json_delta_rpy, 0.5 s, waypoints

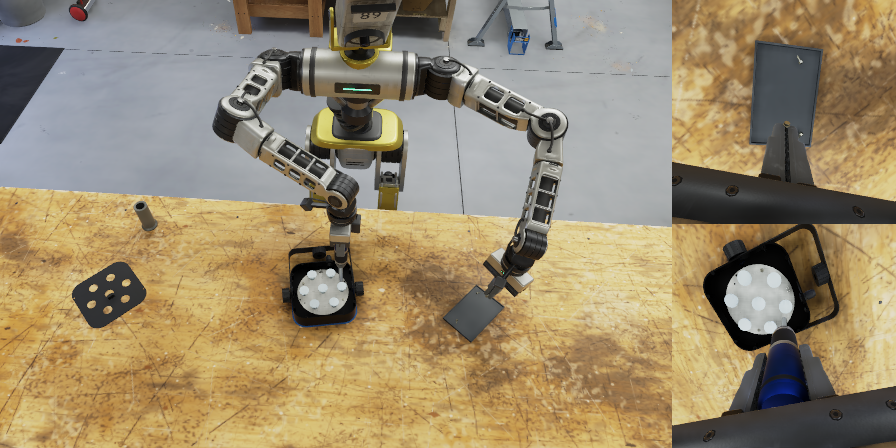R 463 -16 202, 0 0 -100, -100 1 0, 34. L 502 379 80, 9 -21 -97, -76 -64 6, 2. Base. Camera 1158 27 1245, -59 -5 -81, -8 100 0

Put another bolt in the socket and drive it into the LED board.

{"right": {"position": {"x": 0.0, "y": 0.0, "z": -5.0}, "rotation": {"roll": 0.2, "pitch": 0.2, "yaw": 0.0}, "grip": 0.22}, "left": {"position": {"x": -17.8, "y": -87.2, "z": 29.4}, "rotation": {"roll": -17.5, "pitch": -10.0, "yaw": -5.4}, "grip": 0.00}, "base": {"forward": -0.1, "left": 0.0, "turn_left": 0.0}}
